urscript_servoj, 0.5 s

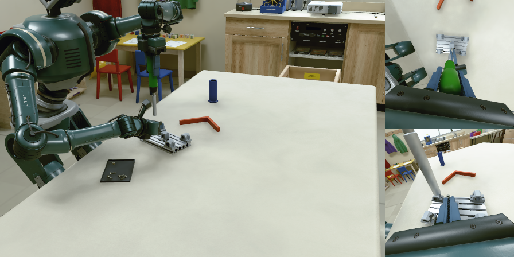R joints 39 39 -68 105 -77 28 -58, 407 34 83, 12 94 -33, 99 -12 1, 3. L joints 105 21 -83 101 106 -99 -37, 393 29 291, 0 0 -100, 87 -50 0, 36. Torso joints 354. Base. Camera 1052 -1245 682, -34 85 -39, 93 37 -1
servoj([0.6880, 0.6829, -1.1862, 1.8345, -1.3356, 0.4898, -1.0107]) # right
rq_move(248) # right
servoj([1.8310, 0.3584, -1.4513, 1.7682, 1.8536, -1.7265, -0.6452]) # left
rq_move(171) # left
set_torso([0.354])
set_base([0.000, 0.000, 0.0000])

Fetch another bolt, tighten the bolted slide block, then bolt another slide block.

servoj([0.4618, 0.7008, -1.0315, 1.8841, -1.1757, 0.3621, -1.2553]) # right
rq_move(255) # right
servoj([1.8277, 0.3490, -1.4516, 1.7333, 1.8413, -1.7272, -0.6702]) # left
rq_move(194) # left
set_base([0.000, 0.000, 0.0001])
